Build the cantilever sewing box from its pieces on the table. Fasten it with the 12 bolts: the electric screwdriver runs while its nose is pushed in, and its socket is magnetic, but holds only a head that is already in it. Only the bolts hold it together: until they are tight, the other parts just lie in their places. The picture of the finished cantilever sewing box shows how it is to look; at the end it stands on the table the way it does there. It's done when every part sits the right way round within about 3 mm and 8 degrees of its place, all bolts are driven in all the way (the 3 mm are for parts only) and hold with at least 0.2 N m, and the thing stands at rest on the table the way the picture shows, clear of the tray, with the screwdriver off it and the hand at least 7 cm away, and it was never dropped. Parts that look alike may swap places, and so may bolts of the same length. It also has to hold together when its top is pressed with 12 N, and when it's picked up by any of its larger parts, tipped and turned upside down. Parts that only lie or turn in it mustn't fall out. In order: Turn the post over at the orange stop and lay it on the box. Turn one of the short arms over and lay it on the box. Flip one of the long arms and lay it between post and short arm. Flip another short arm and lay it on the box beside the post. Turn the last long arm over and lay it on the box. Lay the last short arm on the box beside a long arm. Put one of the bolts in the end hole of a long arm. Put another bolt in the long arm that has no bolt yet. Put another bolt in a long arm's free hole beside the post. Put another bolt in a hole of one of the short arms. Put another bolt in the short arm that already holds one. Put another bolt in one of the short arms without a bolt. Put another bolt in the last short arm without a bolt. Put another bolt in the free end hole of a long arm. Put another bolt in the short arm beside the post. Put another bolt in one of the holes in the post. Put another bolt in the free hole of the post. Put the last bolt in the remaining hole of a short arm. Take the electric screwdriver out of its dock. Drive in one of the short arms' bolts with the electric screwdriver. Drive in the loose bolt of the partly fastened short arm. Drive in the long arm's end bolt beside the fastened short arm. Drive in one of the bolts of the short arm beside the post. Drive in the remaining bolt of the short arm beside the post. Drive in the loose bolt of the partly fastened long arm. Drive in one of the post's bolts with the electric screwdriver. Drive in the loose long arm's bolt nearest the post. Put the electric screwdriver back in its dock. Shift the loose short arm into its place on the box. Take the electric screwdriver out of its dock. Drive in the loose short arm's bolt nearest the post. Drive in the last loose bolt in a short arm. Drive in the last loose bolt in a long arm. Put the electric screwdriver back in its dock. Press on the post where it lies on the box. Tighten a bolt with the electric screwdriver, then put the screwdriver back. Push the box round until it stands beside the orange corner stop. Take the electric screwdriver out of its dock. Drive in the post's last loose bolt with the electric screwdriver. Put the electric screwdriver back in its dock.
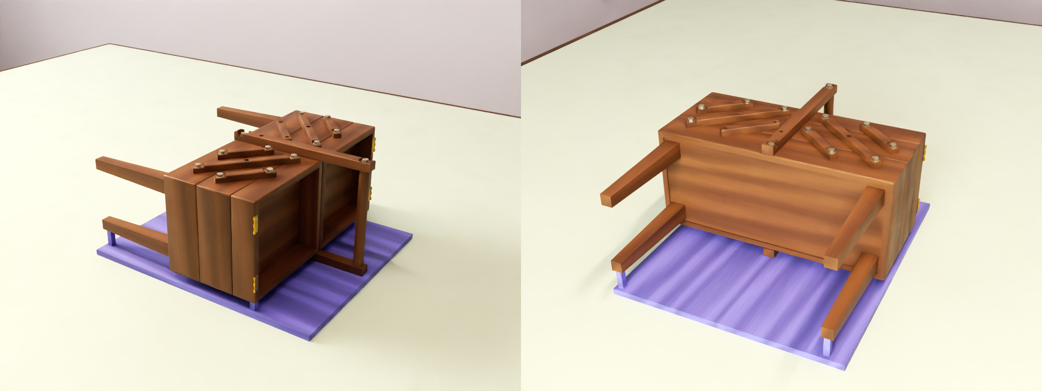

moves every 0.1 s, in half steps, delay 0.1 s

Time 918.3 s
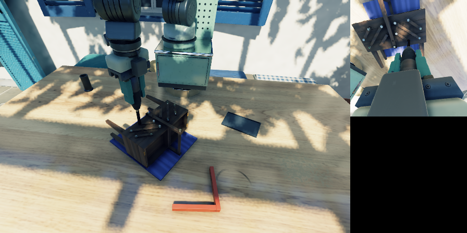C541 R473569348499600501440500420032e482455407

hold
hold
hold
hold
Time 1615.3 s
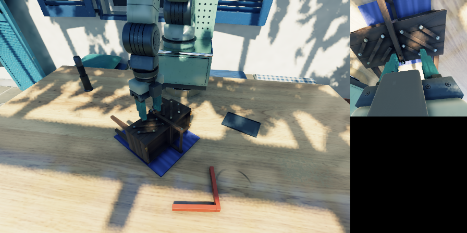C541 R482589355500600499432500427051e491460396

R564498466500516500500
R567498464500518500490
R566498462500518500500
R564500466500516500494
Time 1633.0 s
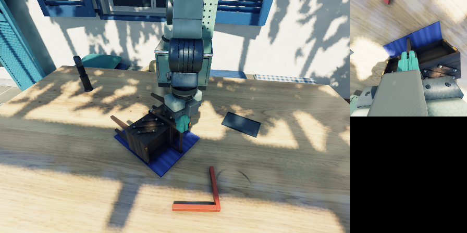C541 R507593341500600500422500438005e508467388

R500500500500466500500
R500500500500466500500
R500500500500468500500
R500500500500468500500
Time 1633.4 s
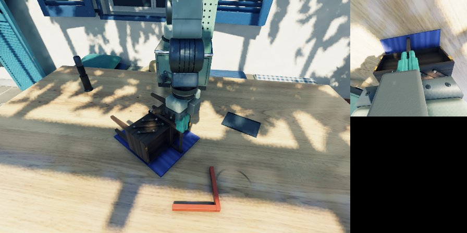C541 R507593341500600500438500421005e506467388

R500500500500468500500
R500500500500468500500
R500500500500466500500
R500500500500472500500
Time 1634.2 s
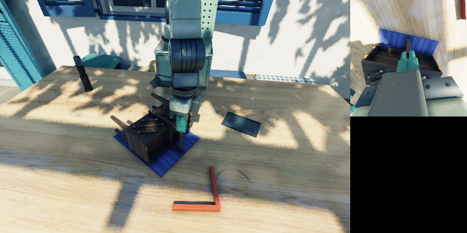C541 R507593341500600500470500405005e502467388

R500500500500500500515
R500500500500500500506
hold
hold
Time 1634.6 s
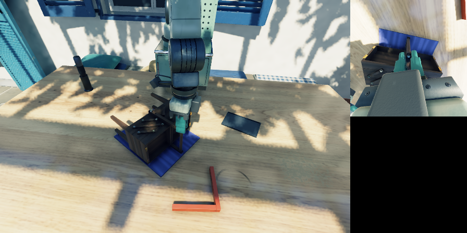C541 R507593341500600500470500404020e502467388

hold
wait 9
R500500500500502500500
R500500500500518500500
R500500500500536500500
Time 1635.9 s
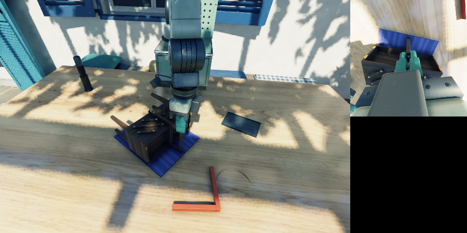C541 R507593341500600500469500405011e502467388

R500500500500546500500
R500500500500548500500
R500500500500548500500
R502500499500546500500
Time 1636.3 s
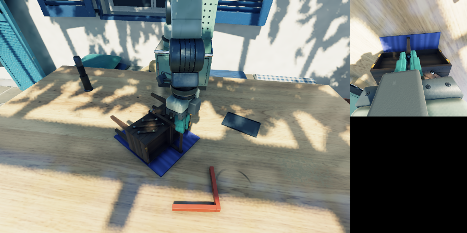C541 R507593341500600500440500420011e505467388

R500500500500530500500
R500500500500514500500
hold
hold
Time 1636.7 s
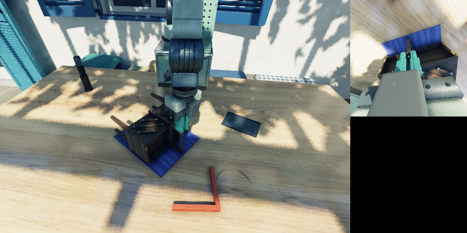C541 R507593341500600500426500432011e507467388

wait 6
R499500498500500500489
hold
hold
hold
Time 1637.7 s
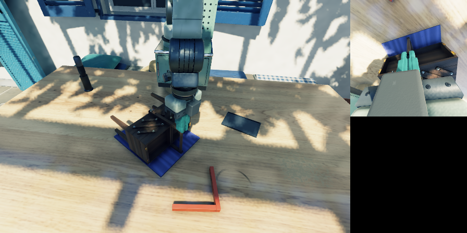C541 R507593341500600500426500432005e507467388

hold
R500500500
hold
hold
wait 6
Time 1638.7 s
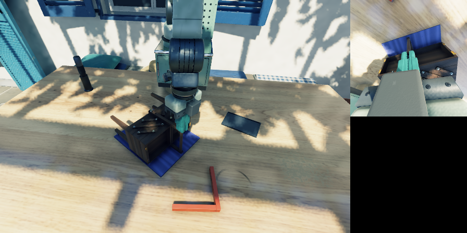C541 R507593341500600500426500432005e507467388

hold
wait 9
R500500500500494500500
R500500500500486500500
R500500500500480500500
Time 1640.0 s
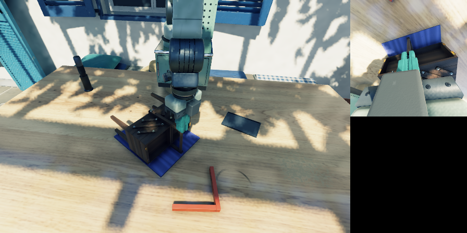C541 R507593341500600500427500431005e507467388

R500500500500478500500
R500500500500478500500
R500500500500478500500
R500500500500478500500
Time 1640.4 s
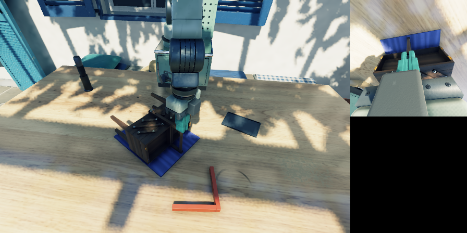C541 R507593341500600500438500422005e506467388

R500500500500478500500
R500500500500478500500
R500500500500478500500
R498500501500480500500
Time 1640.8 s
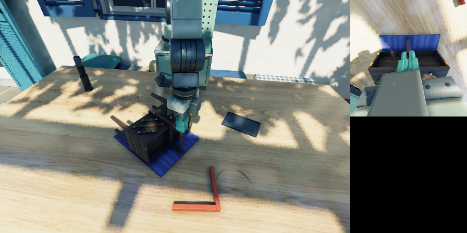C541 R507593341500600500451500413005e504467388

R500500500500480500500
R500500500500478500500
R500500500500478500500
R500500500500478500500
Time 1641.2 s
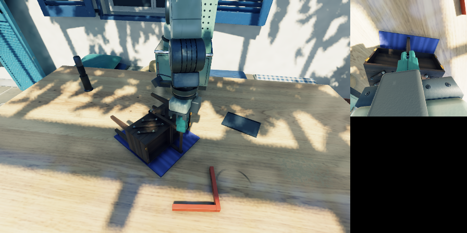C541 R507593341500600500465500406005e502467387

R500500500500480500500
R500500500500480500500
R500500500500478500500
R500500500500482500500
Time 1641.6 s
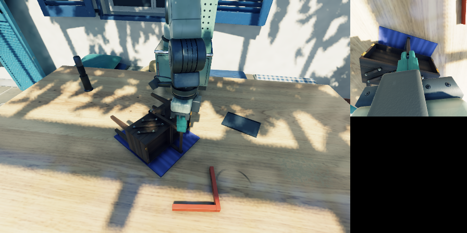C541 R507593341500600500480500402005e501467387

hold
hold
hold
hold
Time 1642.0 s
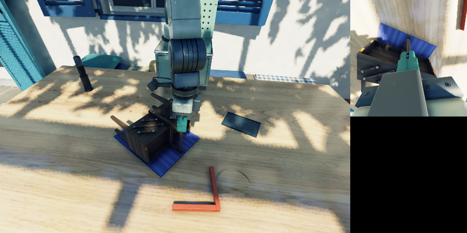C541 R507593341500600500488500401005e500467387

R500500500500500500515e457506500
R500500500500500500507
hold
hold
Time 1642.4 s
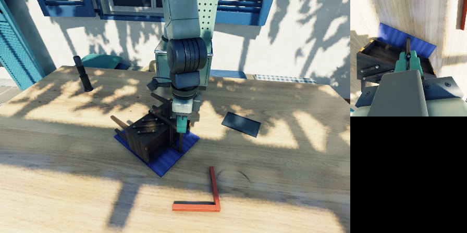C541 R507593341500600500488500401014e495468387

hold
hold
hold
hold
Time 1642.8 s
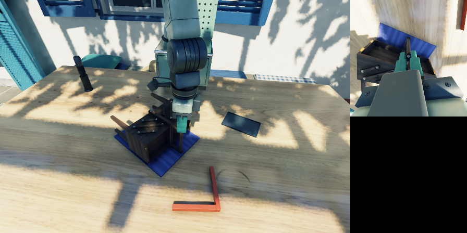C541 R507593341500600500488500401012e495468387

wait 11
R500498500
R500496500500502500500
R500494500500506500500
R498494501500516500505
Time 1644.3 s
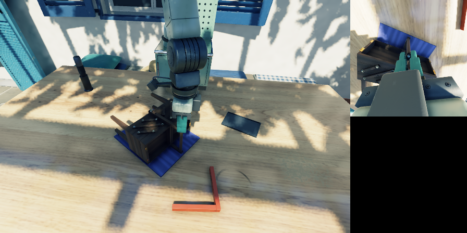C541 R507593341500600500487500401012e495468388

R498494501500530500500
R500494500500542500500
R500494500500550500500
R500494500500556500500
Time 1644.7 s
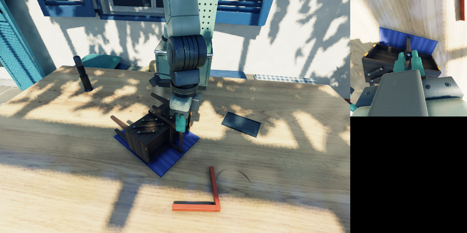C541 R507591342500600500469500405017e496467388

R500494500500558500500
R500496500498556501504
R500496500498554501500
R500496500500548500500
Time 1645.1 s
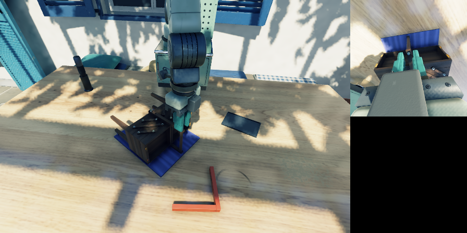C541 R507590342500600500434500425021e501466389

R500496500500536500500
R500498500500522500500
hold
R500500500500502500504
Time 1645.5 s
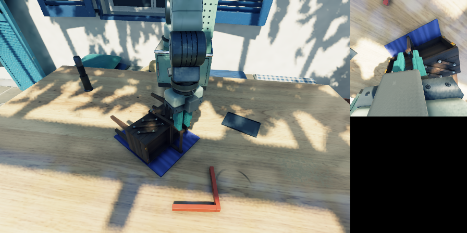C541 R507590342500600500416499446021e503465390

hold
hold
R500498500500498500497
hold
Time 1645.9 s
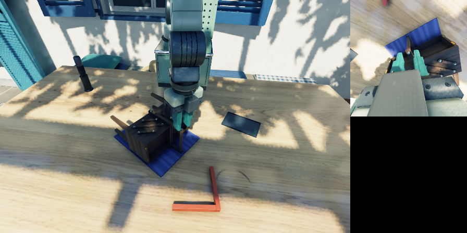C541 R507590342500600500415499447025e504465390

R500500500500500500500
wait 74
R500500500500500500503
R500502500500502500500
R499506498500502500493
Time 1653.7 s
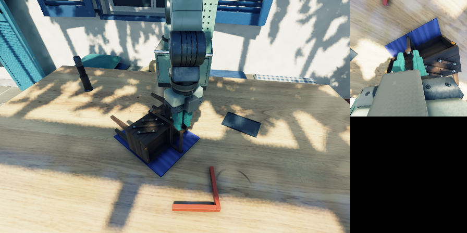C541 R507590342500600500416499446022e503465390

R499510498500504500500
R499510498500504500486
R502510499
R502508499500502500500
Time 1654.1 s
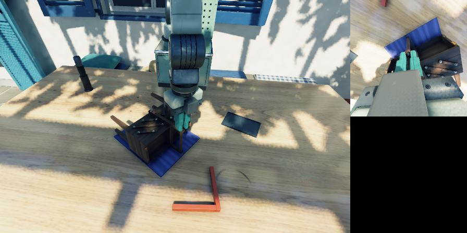C541 R507591341500600500414499448011e504466389

R501506502
R500504500
R500504500
hold
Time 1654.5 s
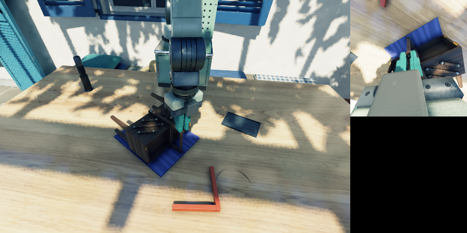C541 R507593341500600500414499449011e504467388

R498502501
R498502501500500500489
hold
hold
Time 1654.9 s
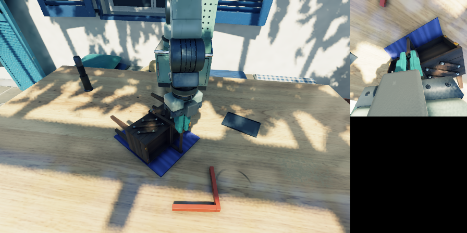C541 R507593341500600500414499449007e504467388

R500500500
hold
hold
hold
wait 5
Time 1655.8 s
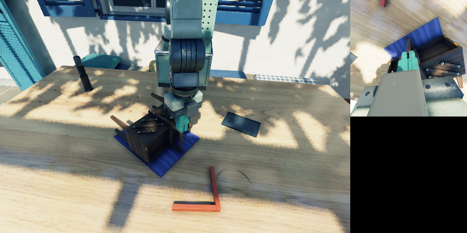C541 R507593341500600500414499449005e504467388

hold
hold
R500502500
R500506500
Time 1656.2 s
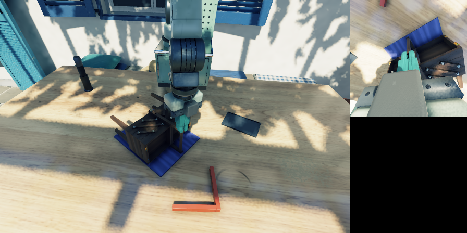C541 R507593341500600500414499449005e504467388

R500508500
R500510500
R500512500
R500514500
hold
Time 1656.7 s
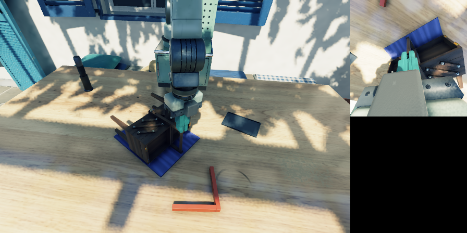C541 R507593341499600500414499449005e504467388

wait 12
R500516500
R500518500
hold
R500520500
R500522500
hold
hold
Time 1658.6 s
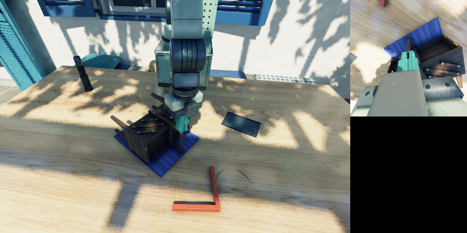C541 R507593341499600500414499449005e504467387

hold
hold
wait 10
R501524502499496498500
R501524502499492498500
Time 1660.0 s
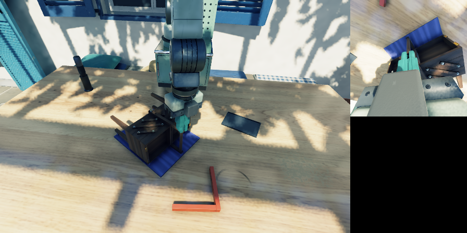C541 R507593341499600500414499449005e504467387

R501524502501490497500
R501524502501488497500
R499524503499488498500
R499524503499488498500
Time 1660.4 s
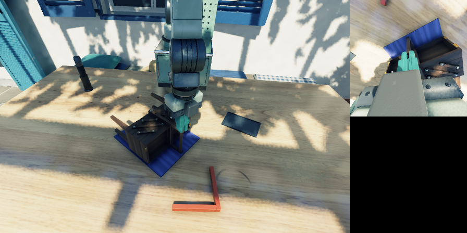C541 R507593341499600500416499445005e504467387

hold
hold
hold
hold
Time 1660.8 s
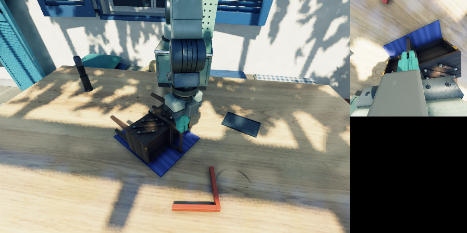C541 R507593341499600500419499442005e503467387

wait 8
R501524502499496498500
R501526502499494498500
R501526502501490497500
R501526504501488497500
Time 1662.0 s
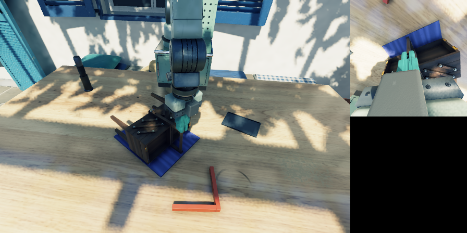C541 R507593341499600500420499440005e503467387

R501526504499486498500
R501526504499486498500
R502526503501488497500
hold
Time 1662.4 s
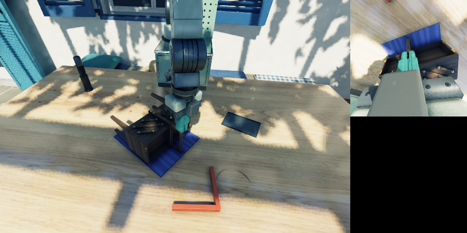C541 R507593341499600500424499435005e503467388

R502526503501494497500
hold
hold
hold
hold
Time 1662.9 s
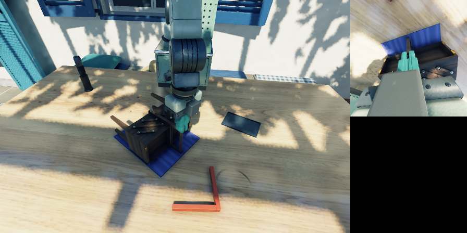C541 R507593341499600500425499433005e502467387

hold
hold
hold
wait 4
R501526504499494498500
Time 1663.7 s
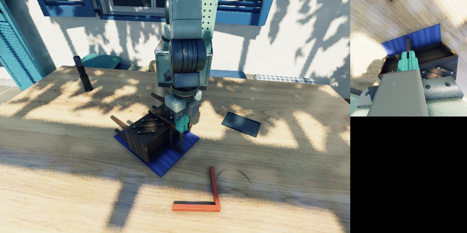C541 R507593341499600500426499433005e502467387

R501526504499490498500
R501526504501488497500
R501526504501486497500
R501526504501486497500
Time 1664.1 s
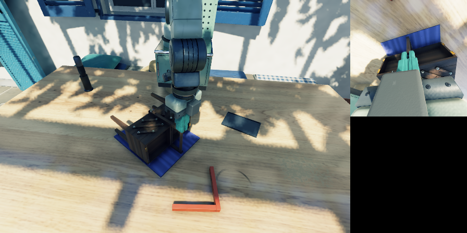C541 R507593341499600500428499431005e502467387

R501526504501486497500
hold
hold
hold
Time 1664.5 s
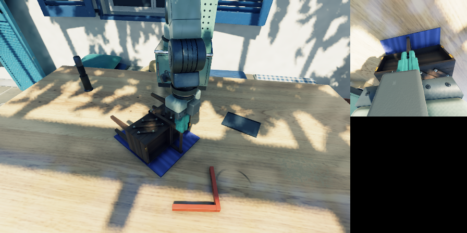C541 R507593341499600500433499425005e501467387

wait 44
R501524504
R501520504
R502518503
R501514502500500500500
R501510502
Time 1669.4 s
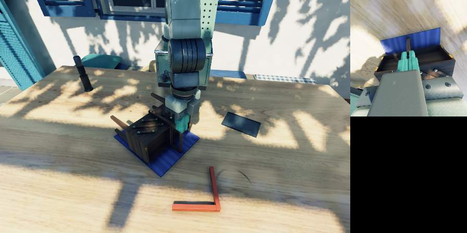C541 R507593341500600500433499425005e500467387

R501508502
R500504500
R502502499
hold
R502500499
hold
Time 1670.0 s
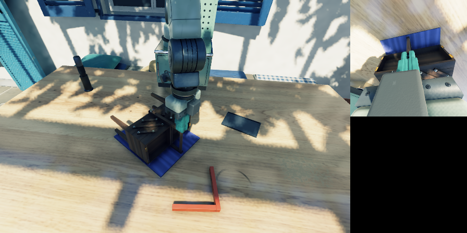C541 R507593341499600500433500426005e501467387

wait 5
R502500499499500498515
R502500499499500498507
hold
R500500500500500500500
hold
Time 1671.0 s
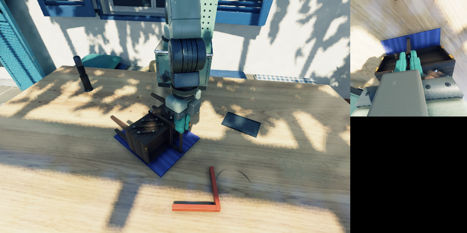C541 R507593341500600500433500426012e500467387

hold
R499496498500502500500
R499492498500506500500
R500490500500514500507
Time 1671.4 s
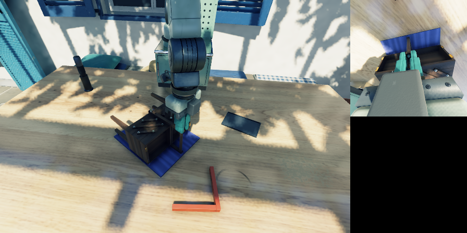C541 R507592341500600500433500426012e500467388

R501488502500528500500
R500488500500536500510
R498490501500532500500
R500494500500522500500
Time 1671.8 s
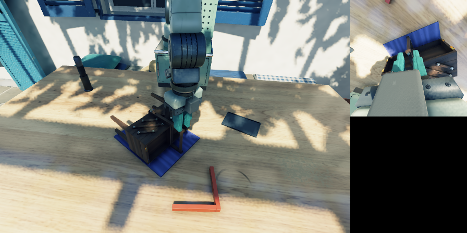C541 R507590341500600500419500441022e502466389

hold
hold
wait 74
R500500500500500500505
R498498504
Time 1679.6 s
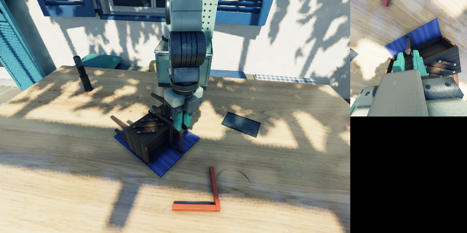C541 R507590341500600500416500446022e503465389

R494496509500498500511
R485494520500494500500
R474496532500490500511
R467498544500486500500
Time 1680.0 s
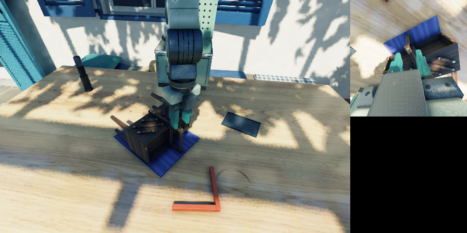C541 R505589344500600500417500444040e502464391

R461498550500484500511
R458498552500482500500
R457500554500482500511
R457500554500482500500
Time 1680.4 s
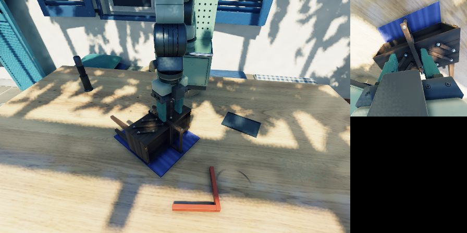C541 R497588354500600499424499435062e496460395

R458500552500482500507
R464500546500484500500
R469502540502488499500
R479502526502492499500
